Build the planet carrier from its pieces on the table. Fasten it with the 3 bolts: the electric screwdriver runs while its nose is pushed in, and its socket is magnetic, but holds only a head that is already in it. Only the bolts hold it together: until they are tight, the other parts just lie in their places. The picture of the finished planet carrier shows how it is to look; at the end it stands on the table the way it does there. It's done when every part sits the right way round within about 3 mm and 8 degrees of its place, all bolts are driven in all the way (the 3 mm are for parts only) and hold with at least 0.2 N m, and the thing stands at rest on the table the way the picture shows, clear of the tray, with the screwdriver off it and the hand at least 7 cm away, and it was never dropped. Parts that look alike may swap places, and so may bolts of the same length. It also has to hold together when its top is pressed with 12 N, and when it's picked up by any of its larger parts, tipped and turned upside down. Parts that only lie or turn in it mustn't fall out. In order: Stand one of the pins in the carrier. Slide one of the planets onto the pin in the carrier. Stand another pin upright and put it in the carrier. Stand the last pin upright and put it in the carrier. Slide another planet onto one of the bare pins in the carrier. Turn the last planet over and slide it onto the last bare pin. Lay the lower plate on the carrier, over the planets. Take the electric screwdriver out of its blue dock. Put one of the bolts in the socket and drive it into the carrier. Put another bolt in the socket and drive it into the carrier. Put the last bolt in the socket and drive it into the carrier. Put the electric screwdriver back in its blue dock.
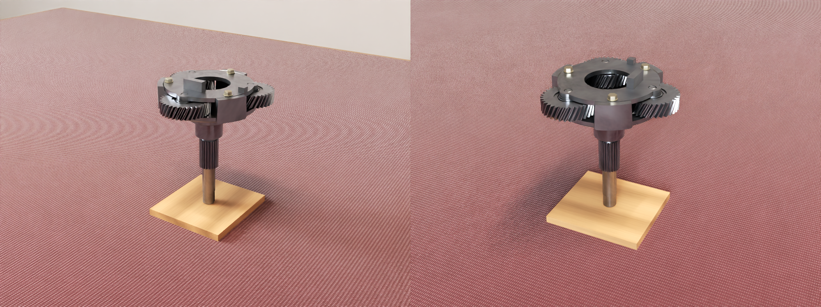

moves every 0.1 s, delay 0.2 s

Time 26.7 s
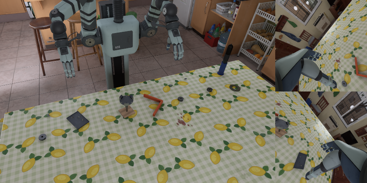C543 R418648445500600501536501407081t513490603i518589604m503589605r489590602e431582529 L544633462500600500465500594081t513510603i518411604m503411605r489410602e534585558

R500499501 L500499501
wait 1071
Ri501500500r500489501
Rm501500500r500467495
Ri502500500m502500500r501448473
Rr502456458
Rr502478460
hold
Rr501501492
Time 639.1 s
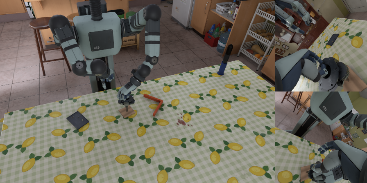C543 R461667442500600502520498598045t512510605i520567605m506567605r492534555e414595456 L481694439486598488580518558000t515468591i516454591m506462553r492464547e517595494

hold
hold
hold
hold
hold
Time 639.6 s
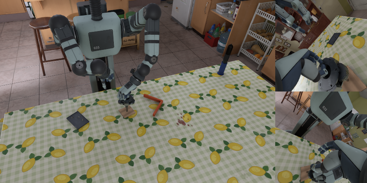C543 R461667442500600502520498598045t512510605i520567605m506567605r492534555e414595456 L481694439487598488578518560000t515468591i516454591m506462553r492464547e517594494

L499500501
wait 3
L500500501
Lt500494497
hold
hold
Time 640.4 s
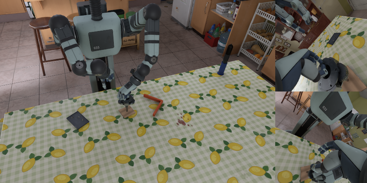C543 R461667442500600502520498598045t512510605i520567605m506567605r492534555e414595456 L481694439487598488578518560000t515468591i516454591m506462553r492464547e517595494

hold
L500500502
L499500502
hold
L499500501
hold
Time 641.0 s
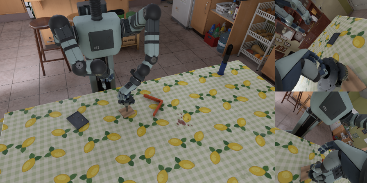C543 R461667442500600502520498598045t512510605i520567605m506567605r492534555e414595456 L481694440487598488578518560000t515468591i516454591m506462553r492464547e517595494

L499499500
hold
L500500500
hold
hold
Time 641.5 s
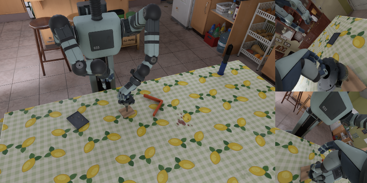C543 R461667442500600502520498598045t512510605i520567605m506567605r492534555e414595456 L481695439487598488578518560000t515468591i516454591m506462553r492464547e517595494

L500499501
hold
hold
hold
hold
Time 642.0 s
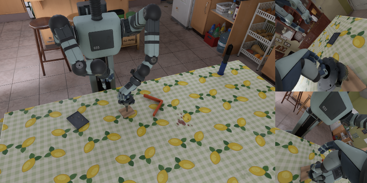C543 R461667442500600502520498598045t512510605i520567605m506567605r492534555e414595456 L482695439487598488578518560000t515468591i516454591m506462553r492464547e517595494

hold
hold
hold
hold
hold
hold
hold
hold
Li501507496
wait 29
Lt500494498
hold
hold
hold
L499500501i502507495
hold
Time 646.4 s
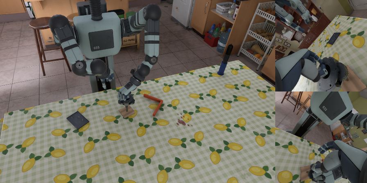C543 R461667442500600502520498598045t512510605i520567605m506567605r492534555e414595456 L482695439487598488578518560000t515468591i516454591m506462553r492464547e517595494

hold
hold
Lt500494497
hold
hold
Lt501494497
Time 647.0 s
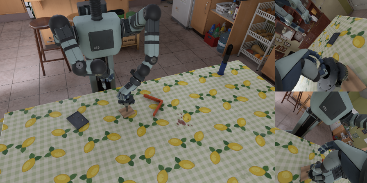C543 R461667442500600502520498598045t512510605i520567605m506567605r492534555e414595456 L481695439487598488578518560000t515468591i518455591m506462553r492464547e517595494

hold
hold
hold
hold
hold
hold
hold
hold
Lt502493497
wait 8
Li499507496
hold
Lt503493496
Li501506496
hold
hold
hold
